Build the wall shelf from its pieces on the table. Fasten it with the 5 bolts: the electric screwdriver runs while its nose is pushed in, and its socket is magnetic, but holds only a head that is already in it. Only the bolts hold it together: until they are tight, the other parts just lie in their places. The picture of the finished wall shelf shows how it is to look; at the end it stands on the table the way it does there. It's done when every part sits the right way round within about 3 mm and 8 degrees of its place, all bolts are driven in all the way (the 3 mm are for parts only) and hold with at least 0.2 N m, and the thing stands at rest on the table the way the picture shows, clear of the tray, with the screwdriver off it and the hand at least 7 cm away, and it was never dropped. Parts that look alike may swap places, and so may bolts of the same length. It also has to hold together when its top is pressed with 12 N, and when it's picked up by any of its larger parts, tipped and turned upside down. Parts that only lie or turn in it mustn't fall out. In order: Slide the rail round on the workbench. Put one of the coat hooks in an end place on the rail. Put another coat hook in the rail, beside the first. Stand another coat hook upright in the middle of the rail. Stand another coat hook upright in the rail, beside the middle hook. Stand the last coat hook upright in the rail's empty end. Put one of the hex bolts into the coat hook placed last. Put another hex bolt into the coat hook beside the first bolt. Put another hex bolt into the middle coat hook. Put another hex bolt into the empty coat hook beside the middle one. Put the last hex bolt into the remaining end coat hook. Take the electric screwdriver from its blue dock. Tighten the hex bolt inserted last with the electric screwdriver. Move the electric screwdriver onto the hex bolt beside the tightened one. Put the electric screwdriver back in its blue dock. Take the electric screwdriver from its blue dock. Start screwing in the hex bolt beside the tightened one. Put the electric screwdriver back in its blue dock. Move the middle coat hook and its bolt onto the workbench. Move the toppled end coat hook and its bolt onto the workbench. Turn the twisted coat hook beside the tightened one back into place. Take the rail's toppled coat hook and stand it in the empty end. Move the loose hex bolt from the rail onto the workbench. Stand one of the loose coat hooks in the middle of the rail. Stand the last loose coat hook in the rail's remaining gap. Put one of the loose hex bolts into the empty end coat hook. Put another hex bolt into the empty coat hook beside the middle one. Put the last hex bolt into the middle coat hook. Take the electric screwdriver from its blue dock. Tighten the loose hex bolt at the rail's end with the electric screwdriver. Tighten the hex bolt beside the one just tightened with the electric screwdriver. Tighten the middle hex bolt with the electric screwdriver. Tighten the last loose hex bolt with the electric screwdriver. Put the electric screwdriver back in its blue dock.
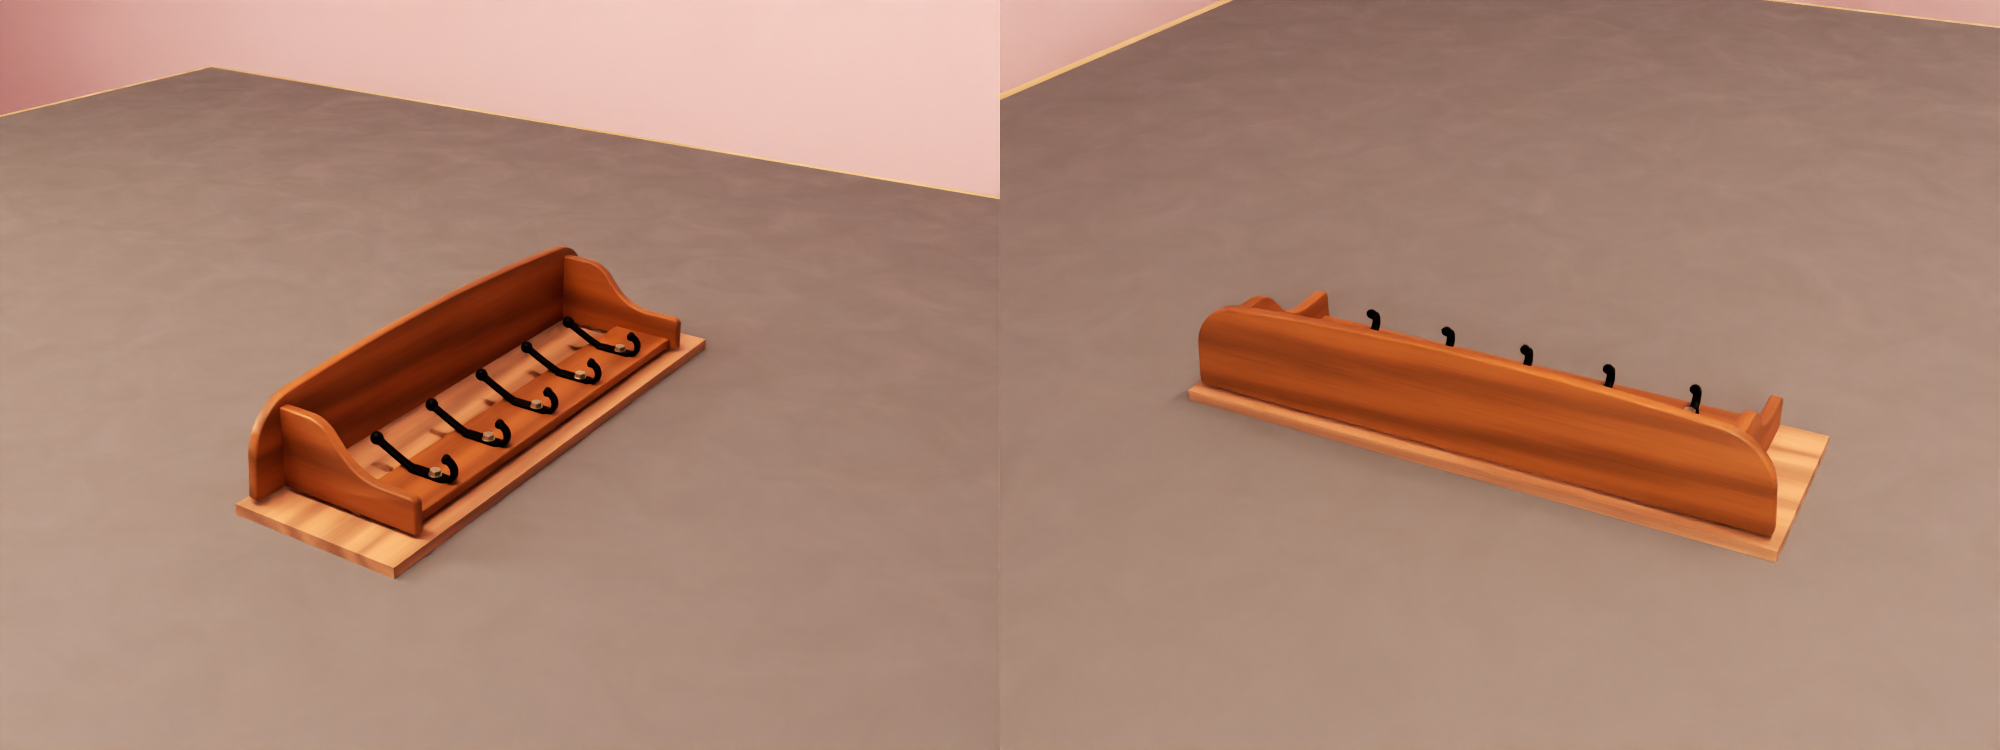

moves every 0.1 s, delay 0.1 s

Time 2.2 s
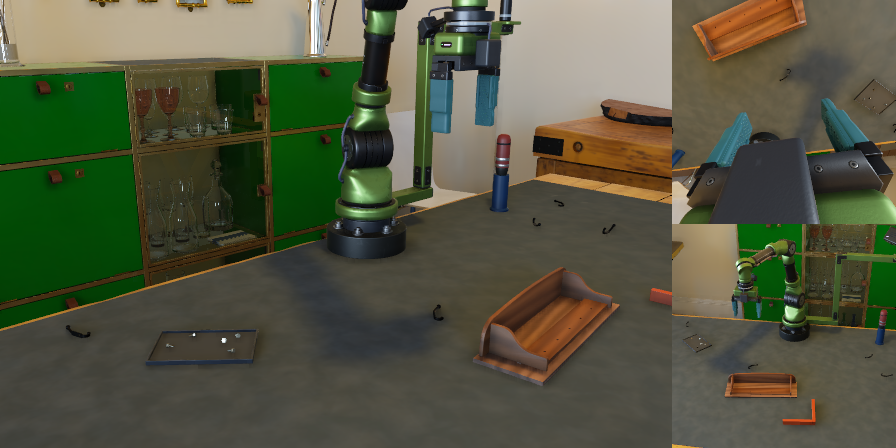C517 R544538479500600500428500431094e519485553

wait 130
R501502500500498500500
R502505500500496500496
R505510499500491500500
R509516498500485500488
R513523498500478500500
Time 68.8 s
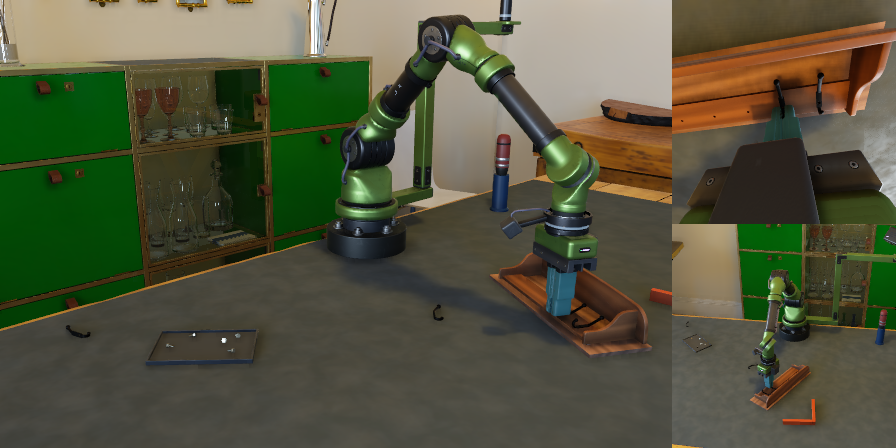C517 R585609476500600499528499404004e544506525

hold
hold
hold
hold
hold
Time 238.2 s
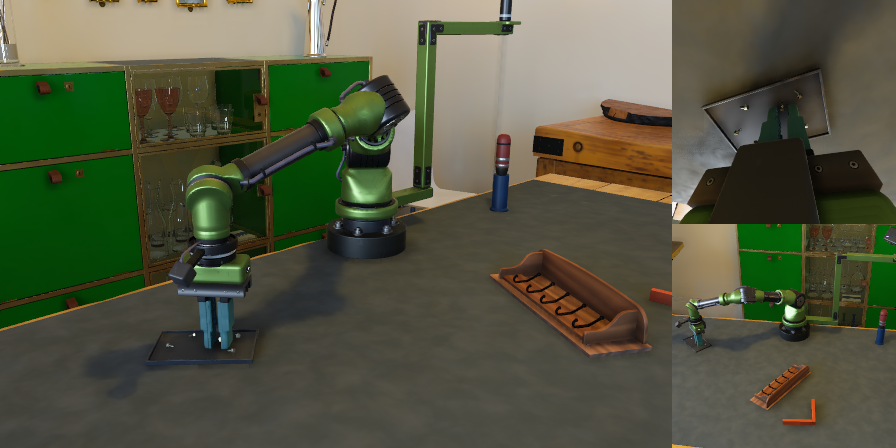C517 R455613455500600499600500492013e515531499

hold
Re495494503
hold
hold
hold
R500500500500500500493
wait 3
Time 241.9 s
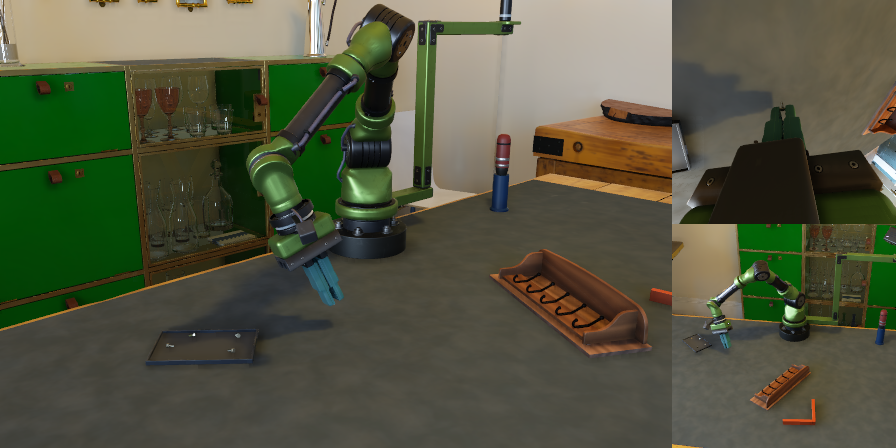C517 R500604477543590502578462549006e518503518

R546498520493484485500
R547499520492485486500
R547498520492485486500
R546497520491484485500
R546497520490485485500
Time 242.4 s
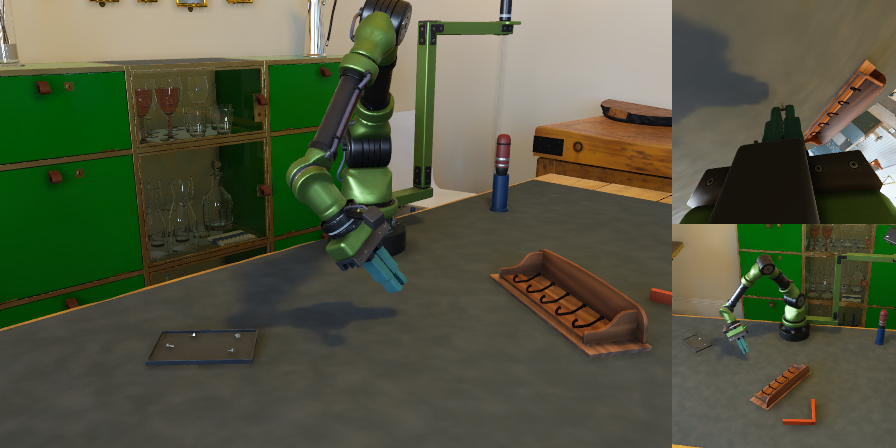C517 R526603489564577507547454575006e518498524

R546497520490486485500
R545497519489486485500
R546497519488486484500
R547496520487486483500
R546497519486487483500
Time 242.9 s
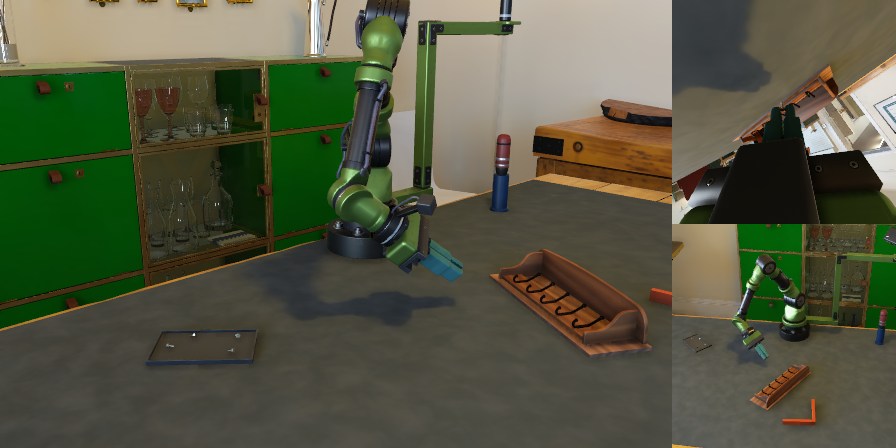C517 R551601500581557514510463592006e518499524

R544498517485488483500
R540499515485489483500
R534502512487491486500
R527504509490493489500
R519504506493495492500
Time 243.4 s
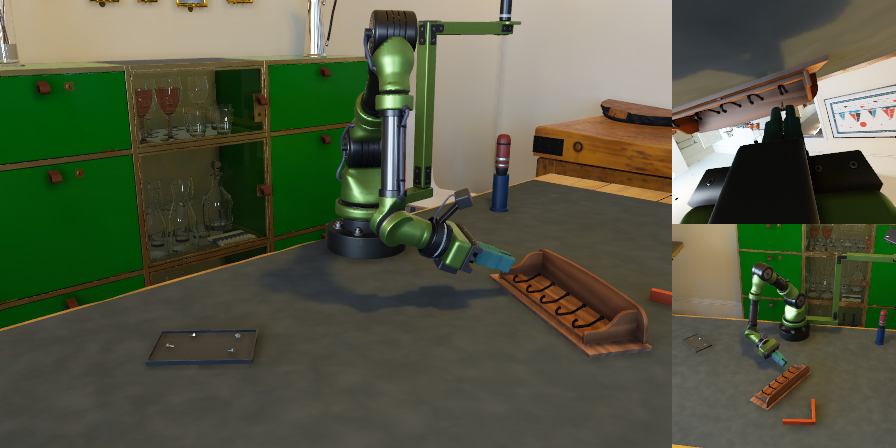C517 R574601510591535521481490598006e521505517

R511504504495497494500
R505504502497499497500
R501503500
R500502500
hold
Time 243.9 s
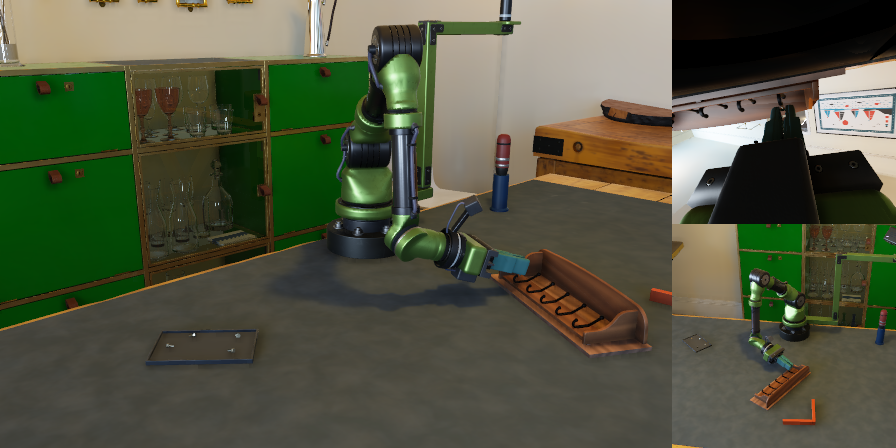C517 R580603512593528523476500597006e522510512

R500500500
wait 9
R500501500
R500502500
R500503499
R500504499
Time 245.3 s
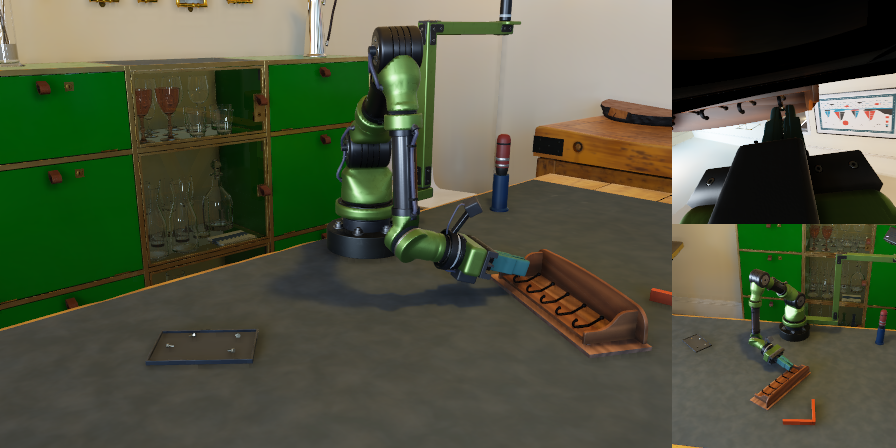C517 R580603512593528523476500597006e522511512

R500503500
R500502500
hold
hold
hold
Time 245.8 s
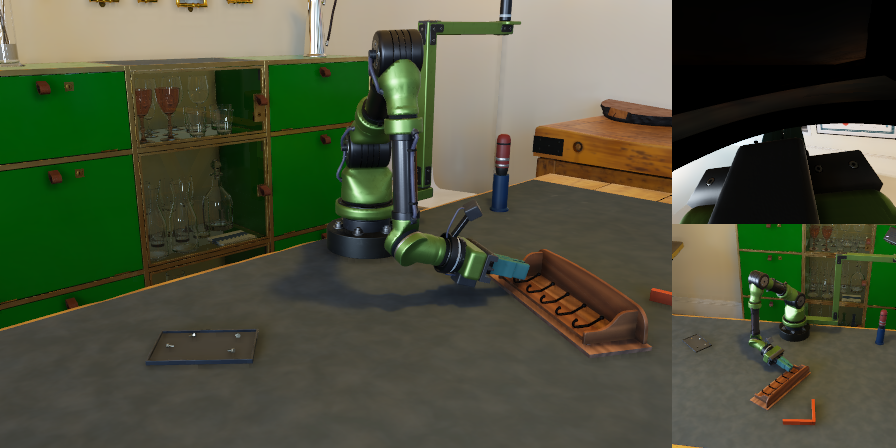C517 R580605512593528523476500597006e522512511

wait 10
R500500500502500498500
R500501500503500497500
R500502500
R500502500
R500502500499500502500
R500502500499500504500
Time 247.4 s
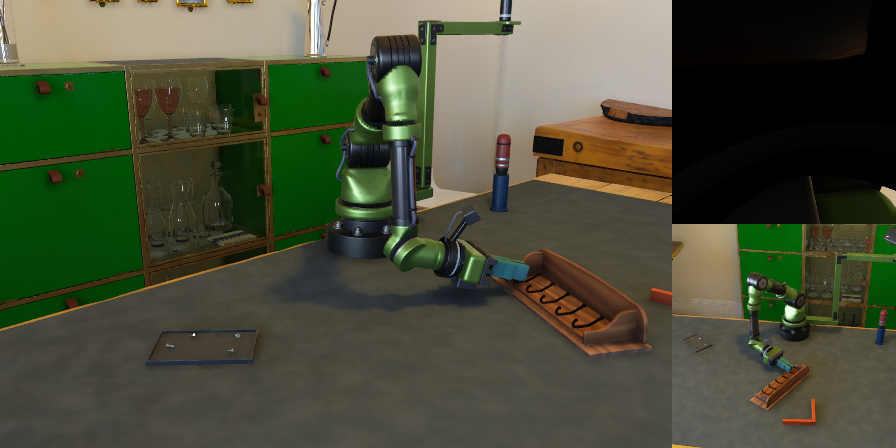C517 R580605512594525524476498597006e521514509

hold
R500501500500500501500
hold
hold
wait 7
R500502500
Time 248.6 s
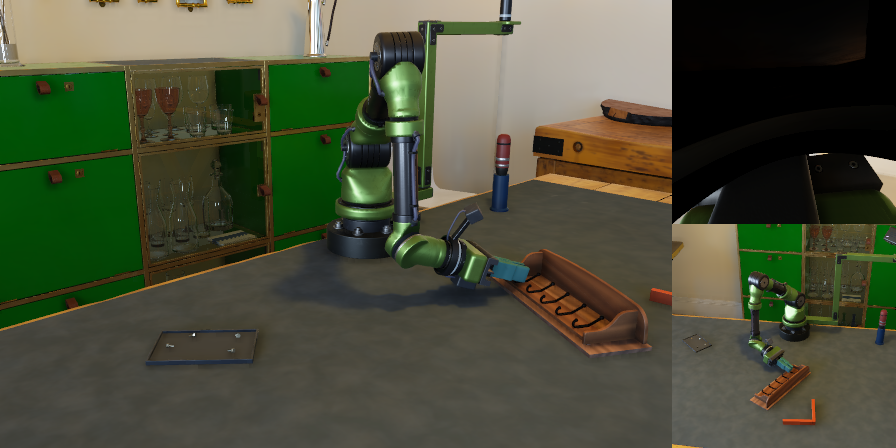C517 R580606512593529524476498597006e522513510

hold
R500501500
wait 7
R500501501500500500517
hold
hold
hold
hold
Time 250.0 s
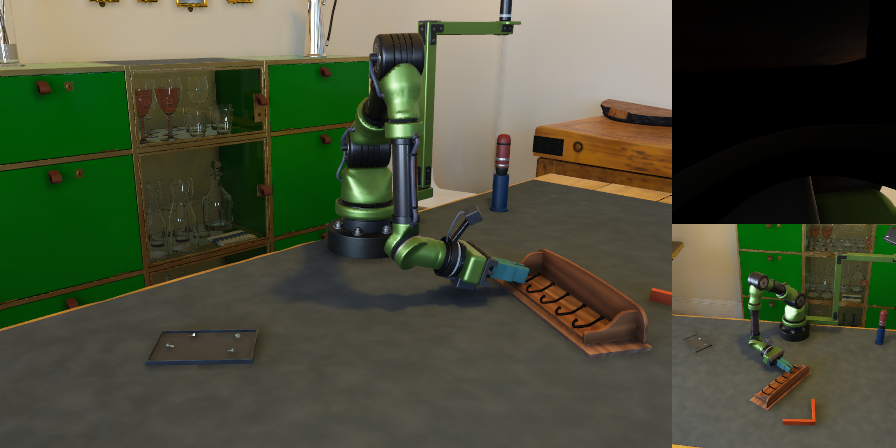C517 R580607511593528523476498597006e522513510

hold
hold
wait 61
R500499500
R500497500
R500494500
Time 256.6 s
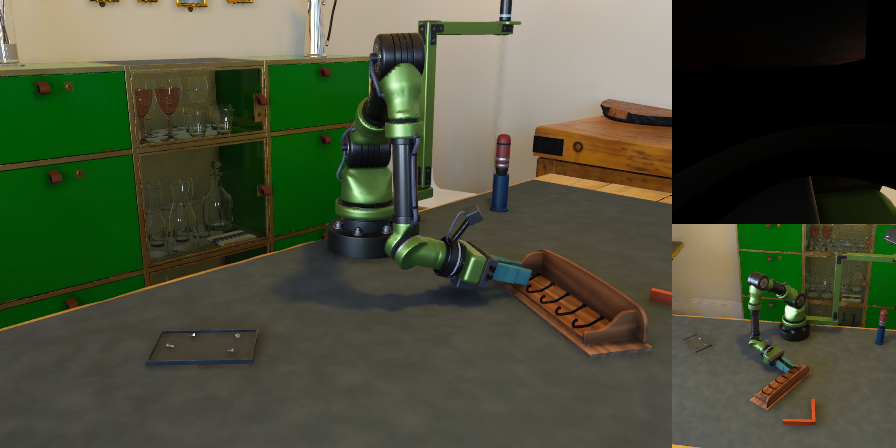C517 R580606512593529524476498597023e522513510

R499490499500500501500
R496486498500500502500
R491481497499500503500
R485478495498500505500
R477477494498499508500
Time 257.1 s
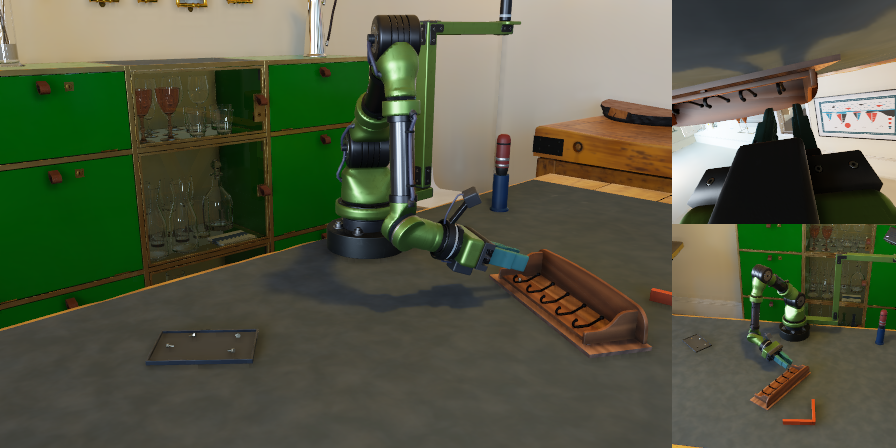C517 R577599511592533523476499597023e522506516

R469479491498499510500
R462482488497500512500
R458486486497500514500
R455490485496500516500
R453494485496500516500
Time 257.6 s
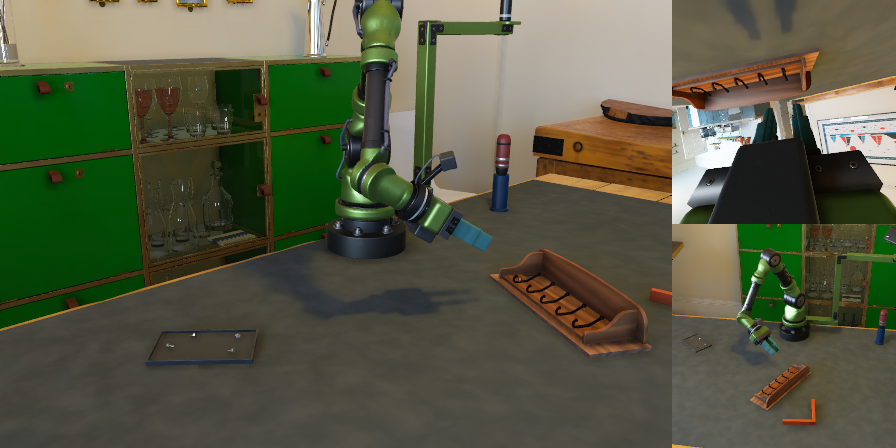C517 R558589504582554521476499597023e516493532

R453497485497502517500
R453499485497505517504
R452500485497508517500
R452501485498511517500
R453501486500515517500
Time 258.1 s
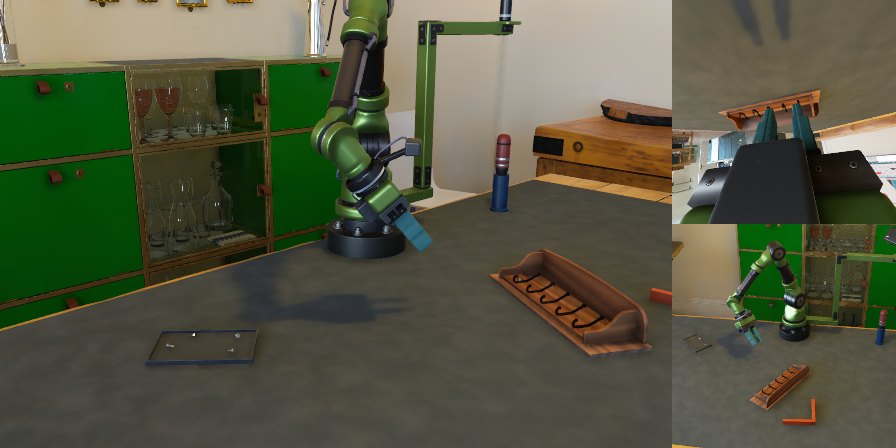C517 R531587495562578510486499599023e513488542

R452502486500518517505
R452504485501520518500
R452505485502522517497
R452506485503523516500
R453507486504523515500
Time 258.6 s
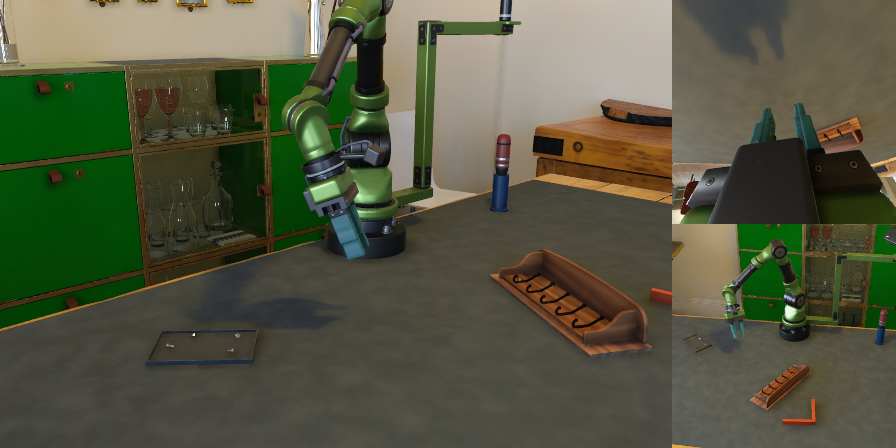C517 R504589487534594493524498597028e512486546

R453509486505523513500
R453510486505522510500
R453511486504522507500
R455513486502522505500
R456516486501521503500
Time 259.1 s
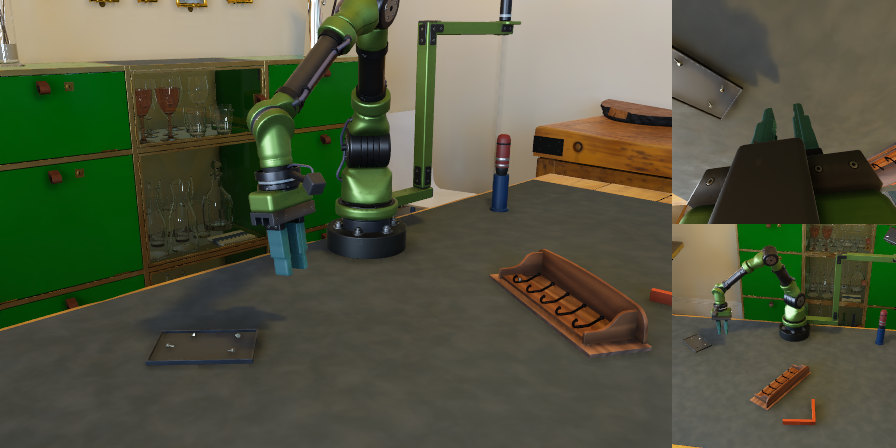C517 R478594479512599492563499577025e513492534

R459518487500520501500
R465519489500517500500
R472519492500513500500
R480517494499510500500
R487513495499507501500
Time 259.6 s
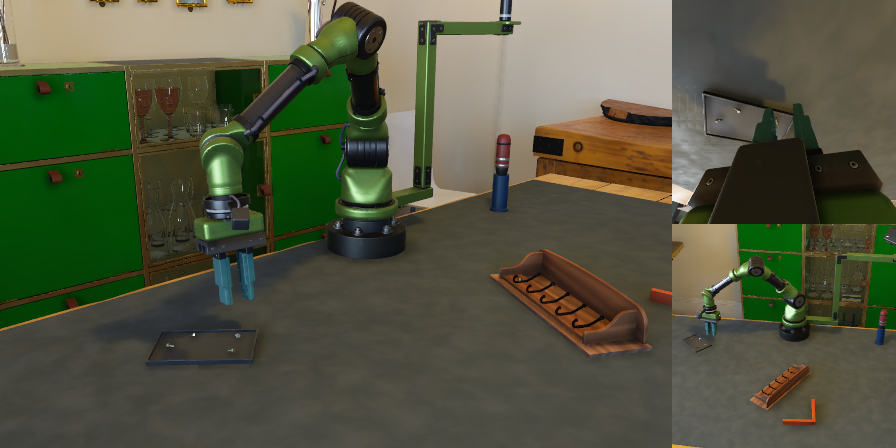C517 R459604473507599490585499553025e506503518

R493508497
R497504499500501500500
R499502499
hold
hold
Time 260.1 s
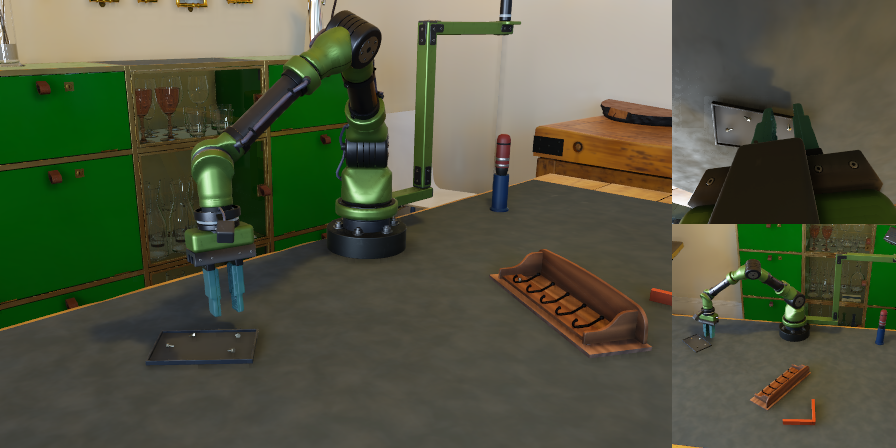C517 R456607471507599490587499549025e504507515

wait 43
R501500499500500500493
R503500495
R506501490500500500486
R509502485500499500500
R510502481
R511503480500499500500
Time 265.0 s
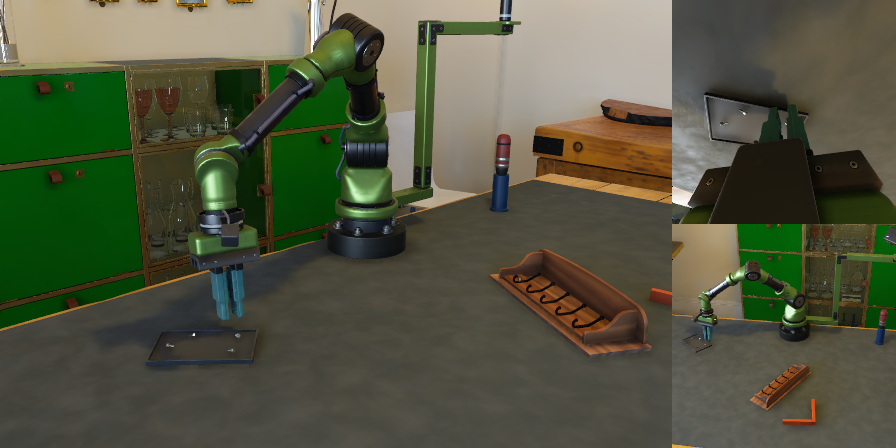C517 R458608467507599490587499549011e505508514

R510504482499499500500
R508505487499499500500
R504505492500499500500
R502505496
R500505499
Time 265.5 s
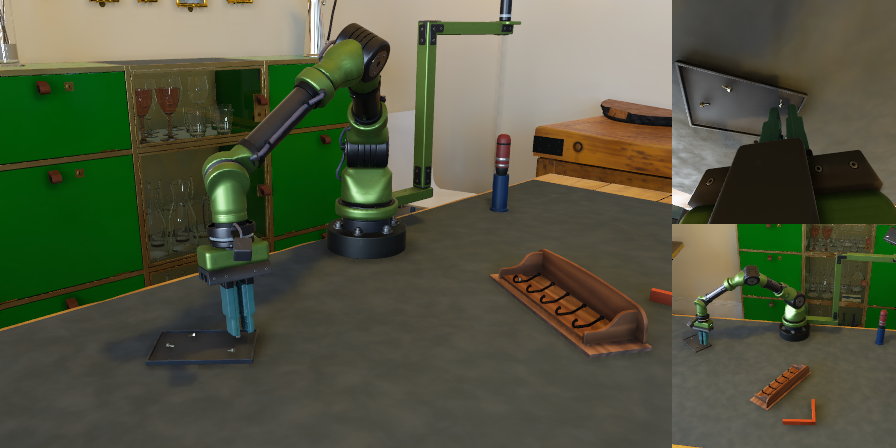C517 R463610459507599489586500551011e507512510

R500504500
R500503500
R500503500
hold
hold
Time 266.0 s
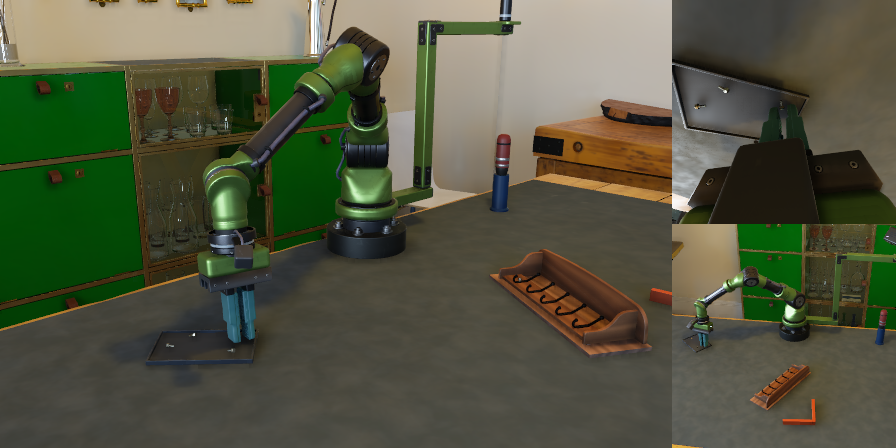C517 R463612458507599490586499551011e507513509

hold
hold
hold
hold
hold
hold
R500500500500500500495
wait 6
R500500500500500500497
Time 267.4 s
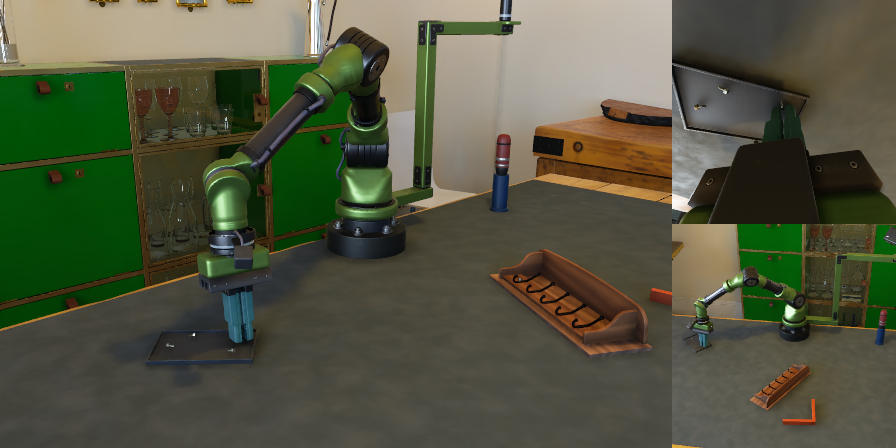C517 R463612458507599490586499551007e507513509

hold
hold
hold
Re504502498
hold
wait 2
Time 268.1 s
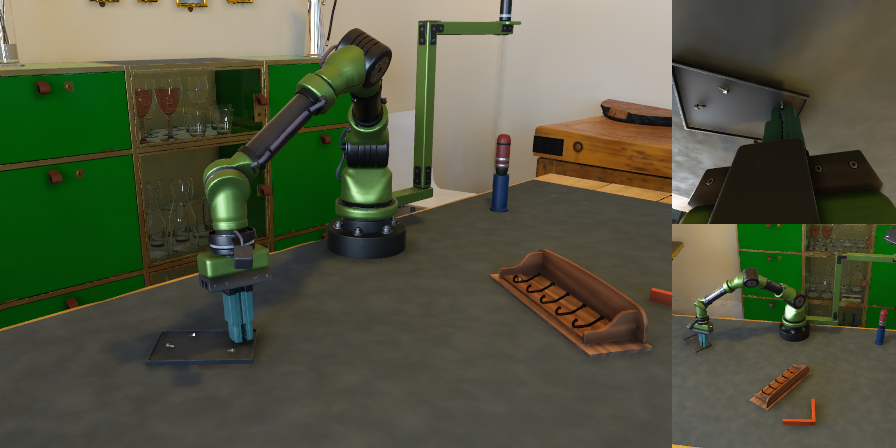C517 R463612458507599489586500551006e508514509

hold
R500499500
R500497500
R502493501499499500500
R505490502
R512489504497497498500
R519489507495494496500
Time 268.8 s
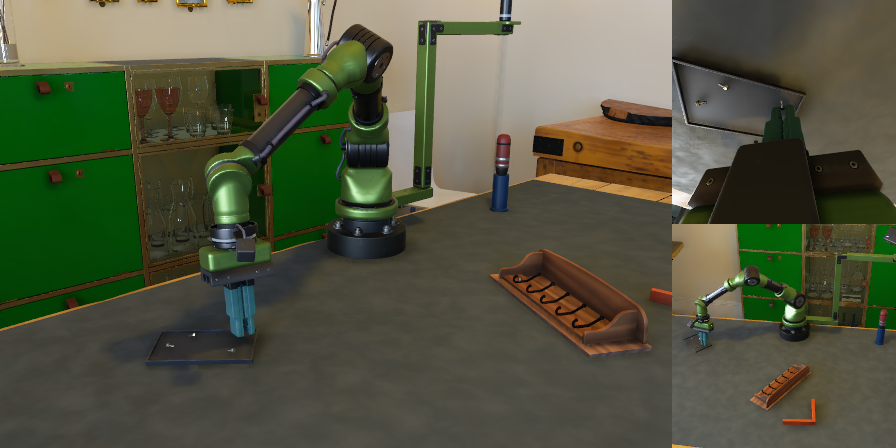C517 R464609459507599489585500552006e509511510

R527490509493491495500
R535491511492489493500
R542493513491488492500
R546496515490486491500
R548497516490485489500
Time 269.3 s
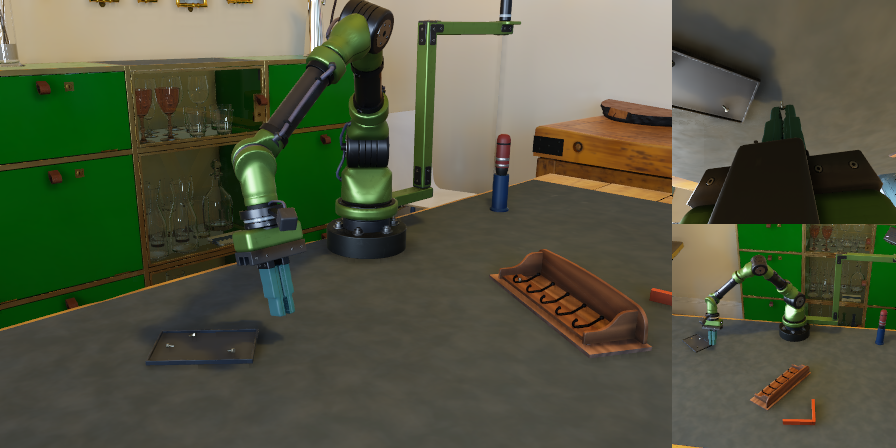C517 R481604465521595477575499566006e509500522

R548497516490486488500
R548497516491486488500
R548497515492485488500
R548498515493485487500
R548497516493485487500
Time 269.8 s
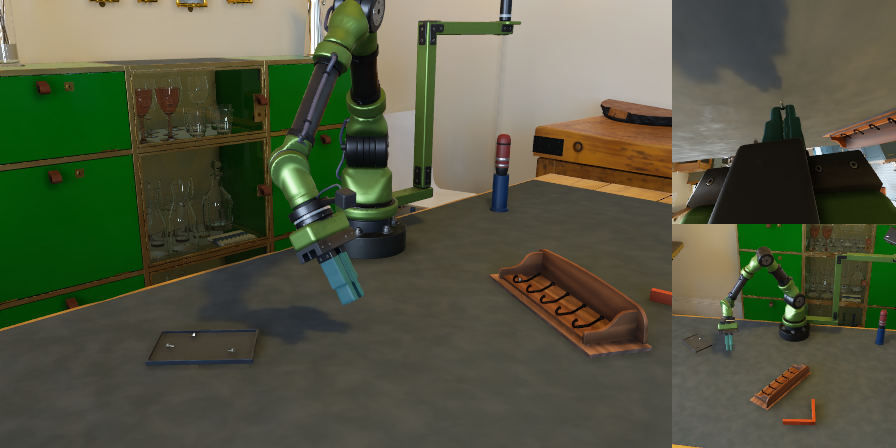C517 R508603474548583471553499585006e507494531

R548497517493485486500
R547497516494485486500
R547498515496485486500
R548498516496485485500
R548497516497486485500
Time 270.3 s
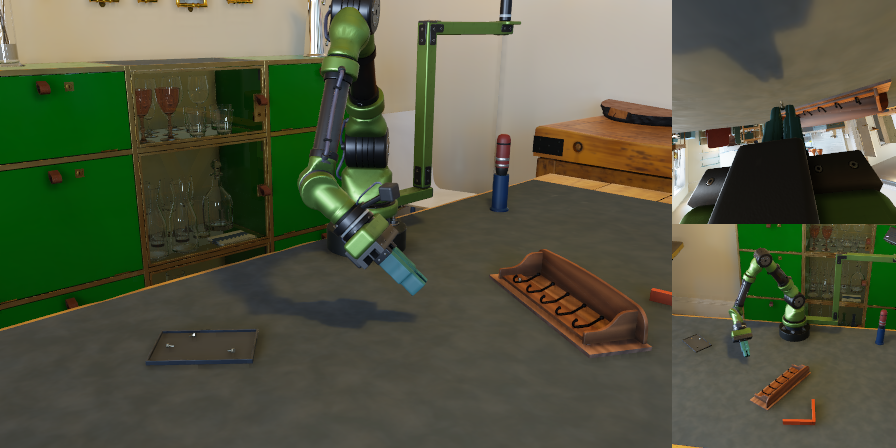C517 R534601483574564480527499596006e505495528

R548497515498486485500
R548497516498485485500
R548497516499485485500
R546498515500486486500
R544499515501487487500
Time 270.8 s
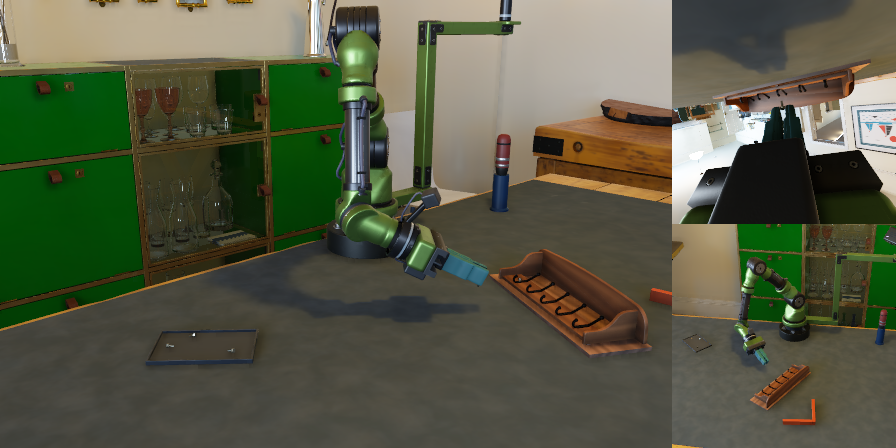C517 R561600493592539502498499600006e507504518

R538501513501488488500
R530503510501490490500
R522504508501493493500
R515505506501496495500
R508505502500498497500e498510493
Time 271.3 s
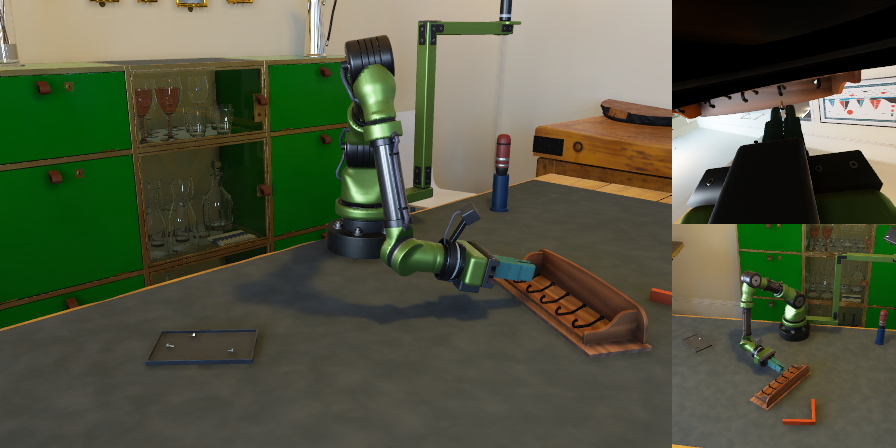C517 R580601500596519522477500597006e511516507

R503504501
R500502500
hold
hold
hold
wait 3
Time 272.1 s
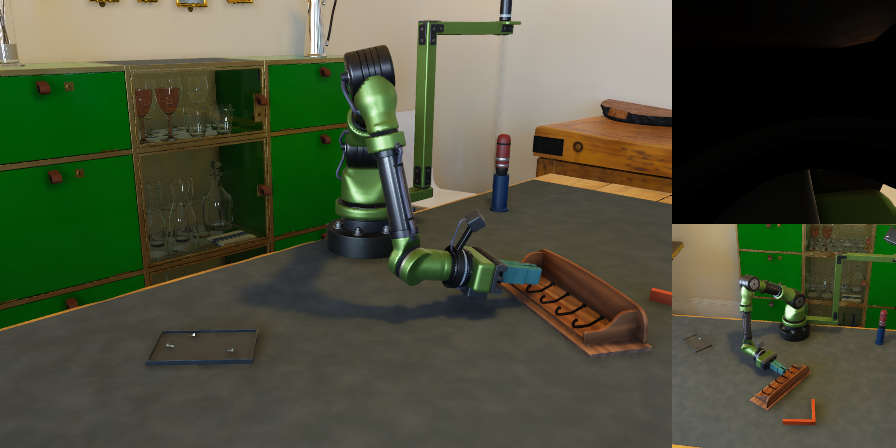C517 R582602500596517524476500597006e511519505

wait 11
R500501500
R500502499
R500503499
R500504500
R500504500
R500503500
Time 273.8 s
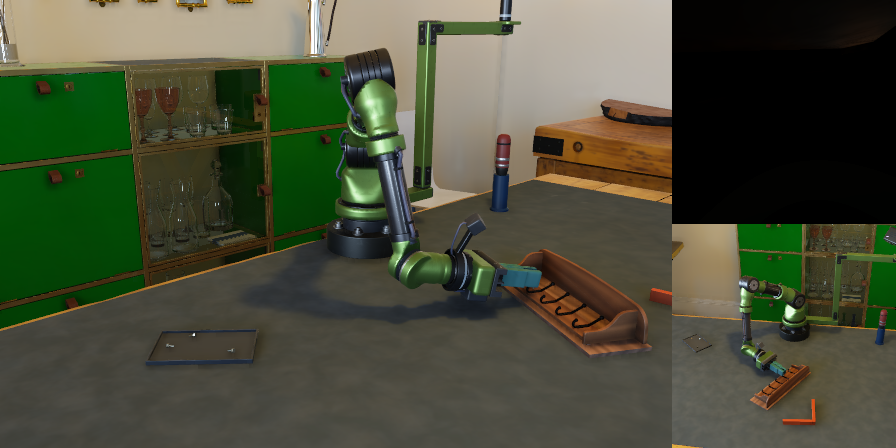C517 R582604500596517524476500597006e511520504

R500502500
hold
hold
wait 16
R501500501499500502500
R501501501498500503500
